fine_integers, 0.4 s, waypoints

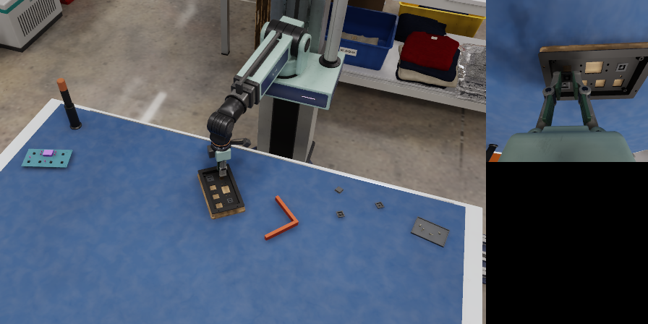R 534 -86 61, 0 0 -100, 80 59 0, 19. Base. Camera 1594 343 1390, -63 -21 -75, -33 95 1
53422,-8579,6101,14141,27988,-41,1879,0,0,0

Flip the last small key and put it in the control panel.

53459,-8690,5556,14153,28011,-125,1025,0,6,0
